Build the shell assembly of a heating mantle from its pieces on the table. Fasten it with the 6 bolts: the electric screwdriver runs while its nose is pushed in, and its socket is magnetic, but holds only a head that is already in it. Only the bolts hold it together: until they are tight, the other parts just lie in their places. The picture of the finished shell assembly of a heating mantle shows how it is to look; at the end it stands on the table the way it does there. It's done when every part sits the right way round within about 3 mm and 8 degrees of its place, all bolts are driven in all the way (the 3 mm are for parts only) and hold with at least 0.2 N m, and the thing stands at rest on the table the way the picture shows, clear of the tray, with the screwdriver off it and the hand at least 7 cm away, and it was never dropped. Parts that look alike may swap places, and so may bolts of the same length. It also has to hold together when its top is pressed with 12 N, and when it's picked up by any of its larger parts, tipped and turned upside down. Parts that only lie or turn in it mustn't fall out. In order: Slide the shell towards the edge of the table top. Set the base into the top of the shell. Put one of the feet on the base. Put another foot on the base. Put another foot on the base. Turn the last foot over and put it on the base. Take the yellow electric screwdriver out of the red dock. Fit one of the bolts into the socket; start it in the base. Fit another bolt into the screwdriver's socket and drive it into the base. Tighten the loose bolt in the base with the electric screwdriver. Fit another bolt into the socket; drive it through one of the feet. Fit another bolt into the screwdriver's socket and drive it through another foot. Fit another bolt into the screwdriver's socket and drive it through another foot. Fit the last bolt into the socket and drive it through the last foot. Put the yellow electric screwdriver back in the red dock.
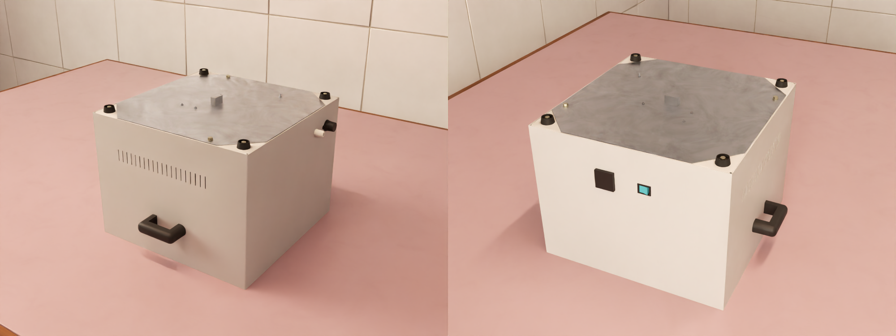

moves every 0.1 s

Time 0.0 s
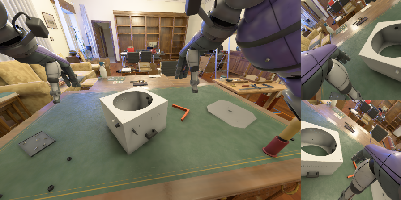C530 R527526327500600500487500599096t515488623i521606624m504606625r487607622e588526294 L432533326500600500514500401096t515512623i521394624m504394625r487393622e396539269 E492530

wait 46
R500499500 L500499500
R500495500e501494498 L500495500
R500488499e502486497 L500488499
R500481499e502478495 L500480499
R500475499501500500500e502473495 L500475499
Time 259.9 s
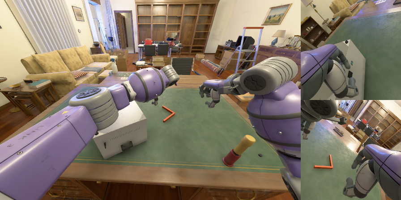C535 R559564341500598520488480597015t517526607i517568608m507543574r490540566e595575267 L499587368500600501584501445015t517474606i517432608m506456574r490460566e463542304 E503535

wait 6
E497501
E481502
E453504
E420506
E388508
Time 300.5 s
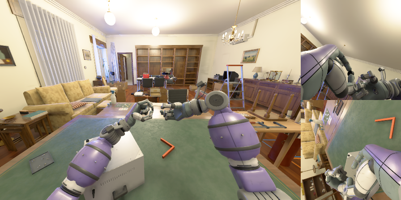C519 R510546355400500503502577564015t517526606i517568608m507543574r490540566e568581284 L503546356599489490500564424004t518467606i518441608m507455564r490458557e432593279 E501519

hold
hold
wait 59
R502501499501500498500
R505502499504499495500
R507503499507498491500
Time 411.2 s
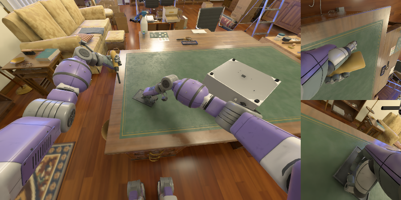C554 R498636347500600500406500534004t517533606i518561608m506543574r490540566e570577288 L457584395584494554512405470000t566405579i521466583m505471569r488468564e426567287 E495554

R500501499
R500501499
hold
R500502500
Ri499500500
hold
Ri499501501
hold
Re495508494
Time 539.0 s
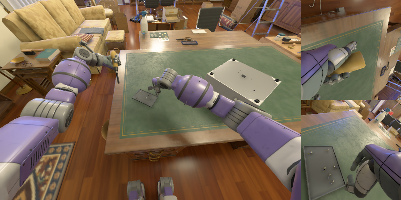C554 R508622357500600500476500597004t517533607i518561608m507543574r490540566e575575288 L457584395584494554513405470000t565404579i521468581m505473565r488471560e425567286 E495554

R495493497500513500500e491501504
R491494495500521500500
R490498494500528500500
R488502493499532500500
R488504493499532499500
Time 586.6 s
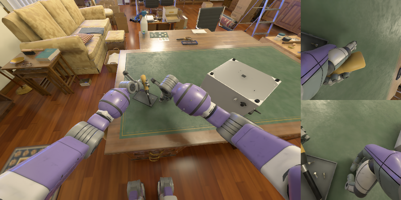C554 R519632347470595490564528572002t517535606i518559608m506544574r490540566e572583280 L500618381580500560522407471000t565404579i521468581m505473564r488471559e444587275 E495554

L500498498501502497500
L501497500502504493500
L499498500502503493500
L498499499
L501498498501502497500
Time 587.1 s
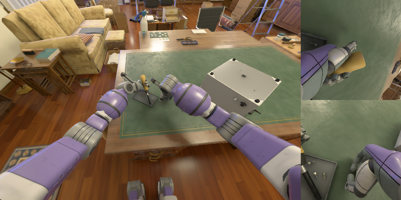C554 R519632347470595490564528572002t517535606i518559608m506544574r490540566e572583280 L500617380582492557513406468000t565404579i521468581m505473564r488471559e443587274 E495554

L502499500501504494500
L501499500501504493500
L500499499
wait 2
L500500499
hold
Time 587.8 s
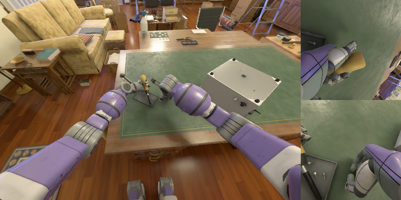C554 R518632347470595490564528572002t517535606i518559608m506544574r490540566e572583280 L501616380583485554504406466000t565404579i521468581m505473564r488471559e443587275 E495554

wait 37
L500500500
L500499501
L499498503
L498497504
L498496505
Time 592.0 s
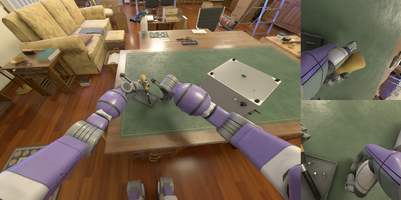C554 R518632347470595490564528572002t517535606i518559608m506544574r490540566e572583280 L501616381583485553504406467000t565404579i521468581m505473564r488471559e444586275 E495554

L498495506
L498493508
L497491510
L497493508
hold
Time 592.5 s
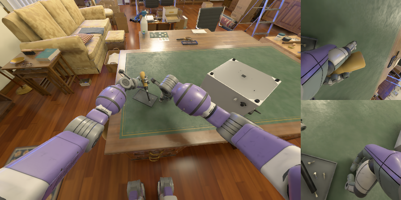C554 R518632347470595490564528572002t517535606i518559608m506544574r490540566e572583280 L499613385583485553504406466000t565404579i521468581m505473564r488471559e445583279 E495554

L500499501
hold
hold
hold
hold
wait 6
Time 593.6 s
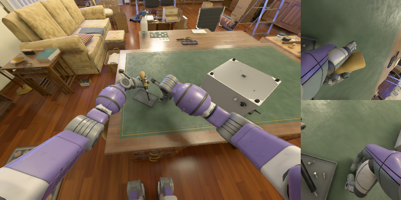C554 R518632347470595490564528572002t517535606i518559608m506544574r490540566e572583280 L499612385583485553504406466000t565404579i521468581m505473564r488471559e445583279 E495554

hold
hold
hold
hold
hold
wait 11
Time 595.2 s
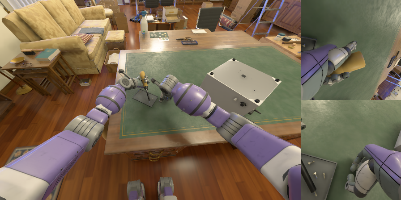C554 R518632347470595490564528572002t517535606i518559608m506544574r490540566e572583280 L499612385583485553504406466000t565404579i521468581m505473564r488471559e445583279 E495554

hold
hold
hold
hold
hold
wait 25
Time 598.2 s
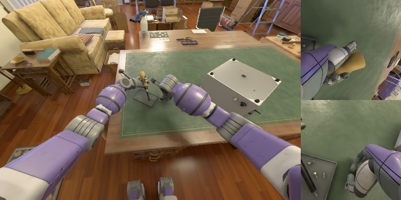C554 R518632347470595490564528572002t517535606i518559608m506544574r490540566e572583280 L499612385583485553504406466000t565404579i521468581m505473564r488471559e445583279 E495554

hold
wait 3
R502495500501497500500 L500494500501500501500
R506487500502493500500 L499485500503499502500e491499499
R510478501504488500500 L498476501505499503500
R512471503505485501500 L497468500508499504500
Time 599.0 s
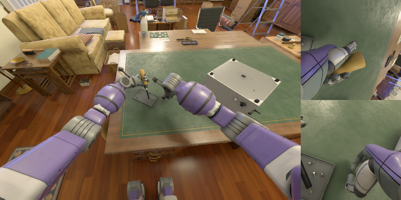C554 R521627347471595490556525579002t517535606i518559608m506544574r490540566e577582280 L499607385583484553507408462000t565404579i521468581m505473564r488471559e442583278 E495554

R509470506505483501500 L494464498510498504500
R505468510505482500500 L493460497511498505500
R500471511505481500500 L491461496511498505500
R497472512506481501500 L492460496512499505500
R496473513506482501500 L492461496512499505500
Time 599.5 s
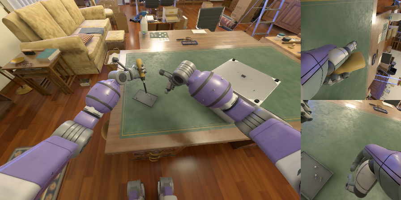C554 R523612352473596490527517595002t517535606i518559608m506544574r490540566e585574282 L495587384583480552516418445000t565404579i521468581m505473564r488471559e435585275 E495554

R494473514505482500500 L491460496513498505500e489500497
R494474514505482500500 L490461495513498505500
R494474515506482501500 L491461496513498506500
R494474514506482501500 L492462495513498506500
R493474515506481501500 L492461494514498506500
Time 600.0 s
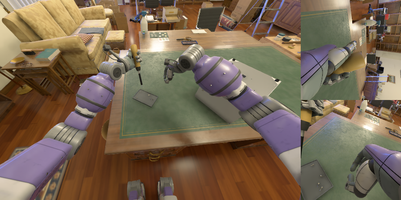C554 R520598359476597492495507600002t517535606i518559608m506544574r490540566e586568287 L491567381583476550525436428000t565404579i521468581m505473564r488471559e430585273 E495554

R490475514506482500500 L491464493514498506500
R488476514505482500500 L492466492514498506500e492498498
R486476514505482501500 L493469491514498506500
R484478513506482501500 L494470491514498506500
R481480513506482500500 L495472491514498506500
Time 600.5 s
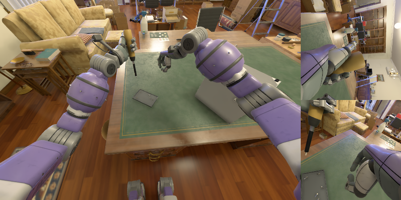C554 R513585367477597494462497592002t517535606i518559608m506544574r490540566e581561294 L487549377584473547534460415000t565404579i521468581m505473564r488471559e427584272 E495554

R478481513506482500500 L495474491514498506500r500499497
R476482513506482501500 L494476492513498505500
R473482512506482501500 L495475491513498505500
R474484510505483500500 L496477492512498505500r500499496
R478487508505486500500 L497481493510498505500
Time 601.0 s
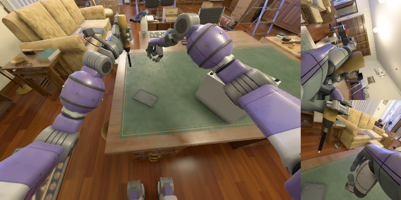C554 R500576373478598496434488574002t517535606i518559608m506544574r490540566e569555302 L484536372585470543540485410000t565404579i521468581m505473564r488471559e425584271 E495554

R486492506503491500500 L497487495507499503500
R494496503502496500500
L501499499501500501500
hold
hold
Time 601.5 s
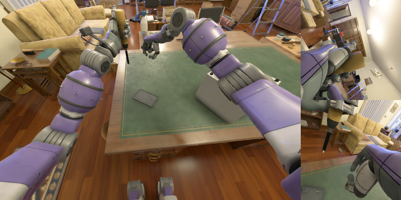C554 R497574375479598498428486568002t517535606i518559608m506544574r490540566e565553304 L484533370586469542541492409000t565404579i521468581m505473564r488472558e425584271 E495554

hold
hold
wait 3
B500498500
L500499500 B500495500
B499491500
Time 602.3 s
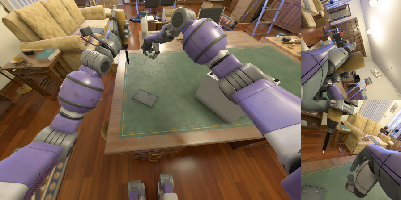C554 R497574375479598498428486568002t517535606i518559608m506544574r490540566e566553304 L484533370586469542541492409000t565404579i521468581m505473564r488472558e425584271 E495554

R501500500 B499488500
B499485500
B499483500
B499481500
B498478500
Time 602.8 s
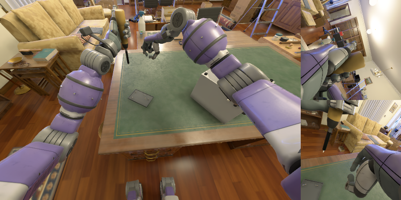C554 R497574375479598498428486568002t517535606i518559608m506544574r490540566e566553304 L484533371586469542541492409000t565404579i521468581m505473564r488472558e425584271 E495554

B498475500
B498473500
B498471500
B498469500
B498467500
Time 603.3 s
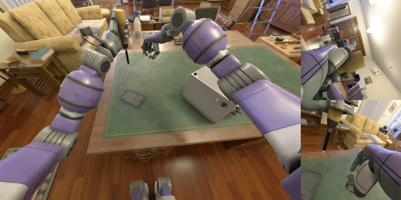C554 R497574375479598498428486568002t517535606i518559608m506544574r490540566e566553304 L484533371586469542541492409000t565404579i521468581m505473564r488472558e425584271 E495554

B498465500
B497464500
B497463500
B497462500
B498460500
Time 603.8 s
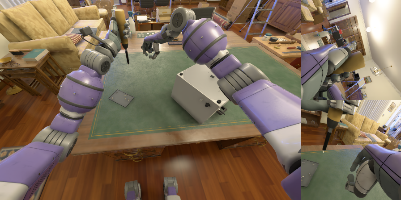C554 R497574375479598498428486568002t517535606i518559608m506544574r490540566e566553304 L484533371586469542541492409000t565404579i521468581m505473564r488472558e425584271 E495554

B497460500
B497459500
B497459500
B497460500
B497459500
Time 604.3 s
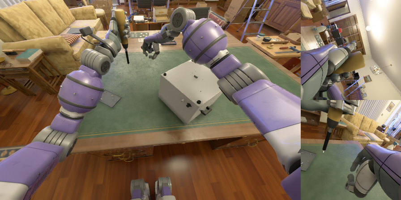C554 R497574375479598498428486568002t517535606i518559608m506544574r490540566e566553304 L484533371586469542541492409000t565404579i521468581m505473564r488472558e425584271 E495554

B498459500
B498460500
B497461500
B497462500
B497463500
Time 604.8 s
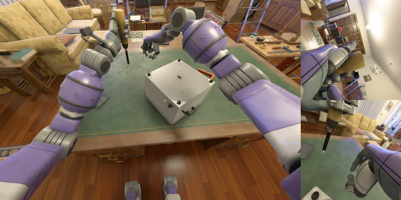C554 R497574375479598498428486568002t517535606i518559608m506544574r490540566e565553304 L484533371586469542541492409000t565404579i521468581m505473564r488472558e425584271 E495554

B498465501
B498467500
B498468500
B498470500
B498472500
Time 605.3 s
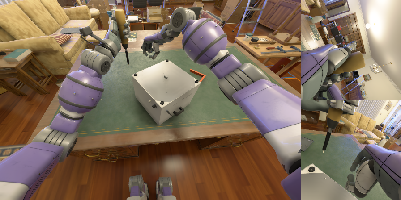C554 R497574375479598498428486568002t517535606i518559608m506544574r490540566e565553304 L484533371586469542541492409000t565404579i521468581m505473564r488472558e424584271 E495554

B498474500
B498477500
B499480500
B499483500
B499486500
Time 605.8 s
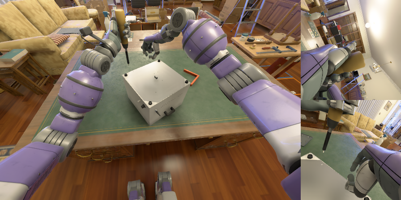C554 R497574375479598498428486568002t517535606i518559608m506544574r490540566e565553304 L484533371586469542541492409000t565404579i521468581m505473564r488472558e424584271 E495554

B499488500
B499490500
B499494500
hold
hold
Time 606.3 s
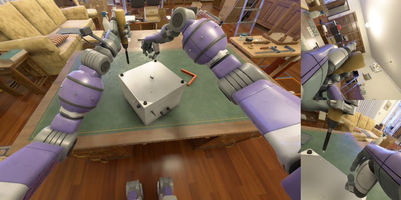C554 R497574375479598498428486568002t517535606i518559608m506544574r490540566e565553304 L484533371586469542541492409000t565404579i521468581m505473564r488472558e424584271 E495554

hold
hold
hold
hold
hold
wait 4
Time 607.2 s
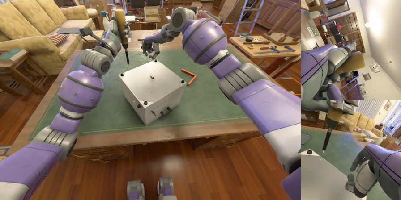C554 R497574375479598498428486568002t517535606i518559608m506544574r490540566e566553304 L484533371586469542541492409000t565404579i521468581m505473564r488472558e425584271 E495554

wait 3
E503496
E517478
E537453
E551434
E550436
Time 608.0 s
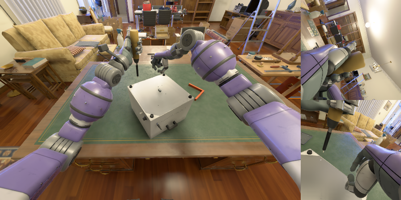C545 R513576372479598500436486576002t517535606i518559608m506544574r490540566e573556294 L499536369590469532531492405000t565404579i521468581m505473564r488472558e429587277 E501546

E533457
hold
hold
hold
hold
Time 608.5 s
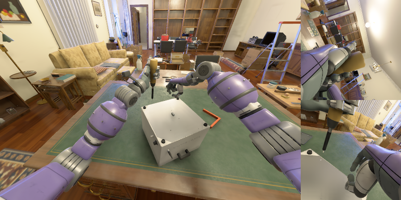C537 R529579368479598502445486583002t517535606i518559608m506544574r490540566e580558283 L515538367593469521520492402000t565404579i521468581m505473564r488472558e435590283 E508537

hold
hold
hold
hold
hold
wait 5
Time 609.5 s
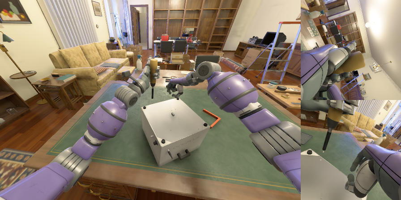C537 R529579368479598502445486583002t517535606i518559608m506544574r490540566e580558283 L515538367593469521520492402000t565404579i521468581m505473564r488472558e435590283 E508537

hold
hold
hold
hold
hold
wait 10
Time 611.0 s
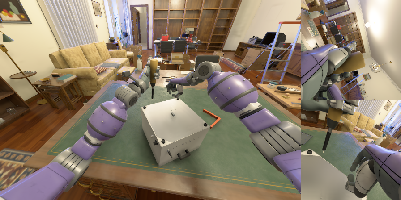C537 R529579368479598502445486583002t517535606i518559608m506544574r490540566e580558283 L515538367593469521520492402000t565404579i521468581m505473564r488472558e435590283 E508537

hold
hold
hold
hold
hold
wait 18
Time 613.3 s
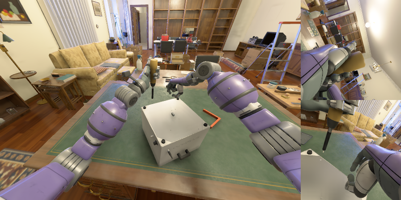C537 R529579368479598502445486583002t517535606i518559608m506544574r490540566e580558283 L515538367593469521520492402000t565404579i521468581m505473564r488472558e435590283 E508537

hold
hold
hold
hold
hold
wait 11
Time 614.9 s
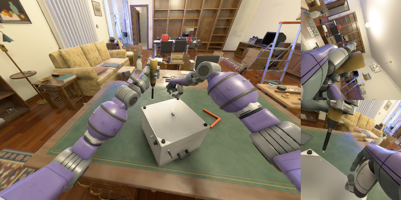C537 R529579368479598502445486583002t517535606i518559608m506544574r490540566e580558283 L515538367593469521520492402000t565404579i521468581m505473564r488472558e435590283 E508537

hold
hold
hold
hold
hold
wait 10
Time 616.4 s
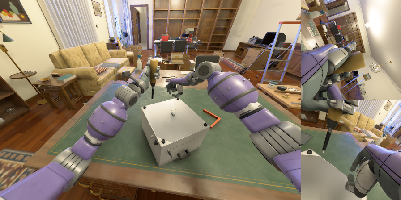C537 R529579368479598502445486583002t517535606i518559608m506544574r490540566e580558283 L515538367593469521520492402000t565404579i521468581m505473564r488472558e435590283 E508537

hold
hold
hold
hold
hold
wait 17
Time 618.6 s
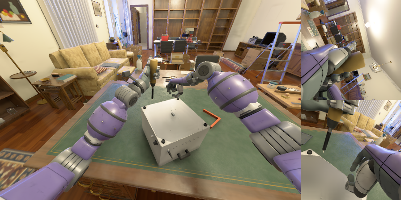C537 R529579368479598502445486583002t517535606i518559608m506544574r490540566e580558283 L515538367593469521520492402000t565404579i521468581m505473564r488472558e435590283 E508537

hold
hold
hold
hold
hold
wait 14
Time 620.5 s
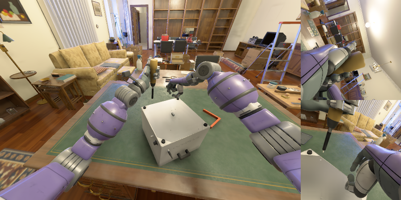C537 R529579368479598502445486583002t517535606i518559608m506544574r490540566e580558283 L515538367593469521520492402000t565404579i521468581m505473564r488472558e435590283 E508537

hold
hold
hold
hold
hold
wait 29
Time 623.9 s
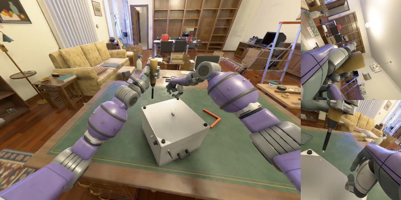C537 R529579368479598502445486583002t517535606i518559608m506544574r490540566e580558283 L515538367593469521520492402000t565404579i521468581m505473564r488472558e435590283 E508537

hold
hold
hold
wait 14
L500505500
L498511498501500500500
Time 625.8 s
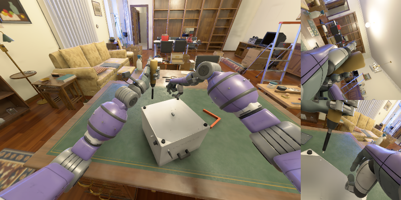C537 R529579368479598502445486583002t517535606i518559608m506544574r490540566e580558283 L515540367593469521520492402000t565404579i521468581m505473564r488472558e435590283 E508537

L496516498501500499500
L497516500
L499513501
L499509500500500500500
L499505499
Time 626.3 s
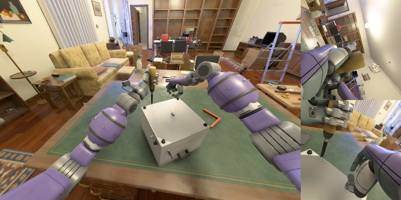C537 R529579368479598502445486583002t517535606i518559608m506544574r490540566e580558283 L514547366592468521520493402000t565404579i521468581m505473564r488472558e434592280 E508537

hold
hold
hold
hold
hold
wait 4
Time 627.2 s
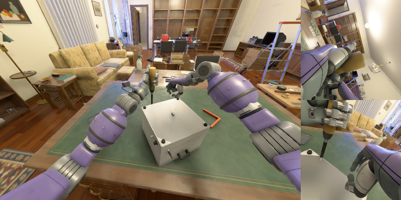C537 R529579368479598502445486583002t517535606i518559608m506544574r490540566e580558283 L514547366592467521520493402000t565404579i521468581m505473564r488472558e434593279 E508537

hold
hold
hold
hold
hold
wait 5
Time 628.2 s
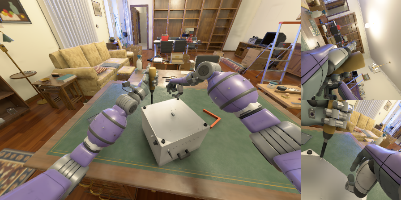C537 R529579368479598502445486583002t517535606i518559608m506544574r490540566e580558283 L514547366592467521520493402000t565404579i521468581m505473564r488472558e434593279 E508537

hold
hold
hold
hold
hold
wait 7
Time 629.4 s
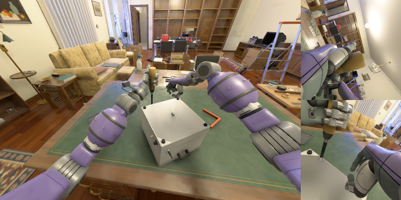C537 R529579368479598502445486583002t517535606i518559608m506544574r490540566e580558283 L514547366592467521520493402000t565404579i521468581m505473564r488472558e434593279 E508537

hold
hold
hold
hold
hold
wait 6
